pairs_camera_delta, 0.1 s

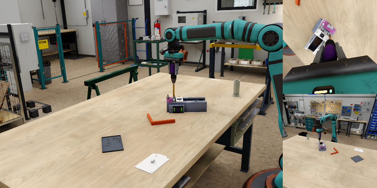R 193 -130 1629, 4 96 29, -74 -17 65, 35. Base. Camera 1361, -5 -95 -30

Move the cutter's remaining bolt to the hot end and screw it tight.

position x=-1 y=-20 z=-5 rotation rx=-0.1 ry=-1.3 rz=-0.4 grip=-35 | base forward=+0 left=+0 turn_left=+0.0
